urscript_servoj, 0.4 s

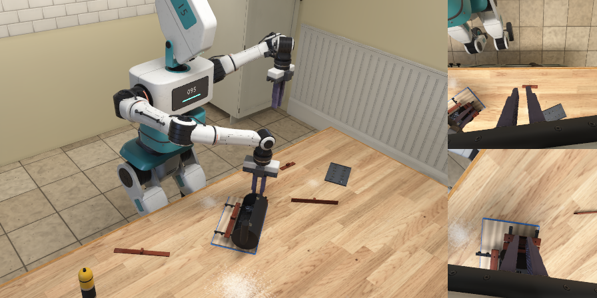R joints 95 6 -106 67 -79 78 -57, 525 -10 61, 0 0 -100, 89 45 0, 17. L joints 129 61 -98 111 -63 107 -127, 369 288 296, 0 0 -100, 0 100 0, 18. Torso joints 292. Base. Camera 1204 -1067 1094, -53 65 -55, 75 66 6
servoj([1.6657, 0.0968, -1.8571, 1.1717, -1.3710, 1.3542, -0.9979]) # right
rq_move(222) # right
servoj([2.2480, 1.0703, -1.7172, 1.9411, -1.0993, 1.8649, -2.2194]) # left
rq_move(220) # left
set_torso([0.292])
set_base([0.000, 0.000, 0.0000])

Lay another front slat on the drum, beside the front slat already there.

servoj([1.6646, 0.0967, -1.8578, 1.1711, -1.3709, 1.3542, -0.9984]) # right
rq_move(194) # right
set_base([0.000, 0.000, -0.0002])
